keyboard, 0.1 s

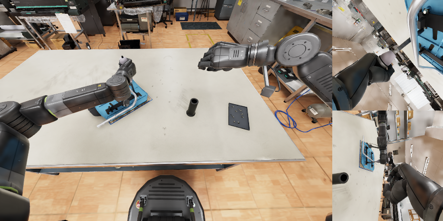R 146 248 376, -32 70 64, -94 -30 -14, 0, tips 18 36 106, 18 59 108, 6 44 74, -10 40 66, -22 39 59. L -232 324 509, -70 9 71, -72 -13 -69, 0, tips 35 -62 104, 19 -35 72, 5 -34 71, -9 -29 67, -21 -28 66. Base. Camera 1251, 0 81 59, 100 0 0

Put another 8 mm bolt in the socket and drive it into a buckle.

R> x1 L> d1 ring 0 0 1
